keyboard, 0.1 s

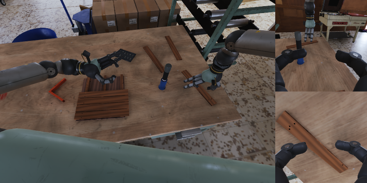R 377 601 386, -1 100 -6, -98 0 21, 47, tips 0 -33 129, 23 101 130, 0 32 130, -23 101 131. L -93 427 365, 99 0 -11, -11 0 -99, 49, tips 0 34 129, 23 -100 131, 0 -32 131, -23 -103 129. Base. Camera 696, 0 86 52, 100 0 0

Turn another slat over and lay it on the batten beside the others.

R> d7 w11 i1 q7 j1
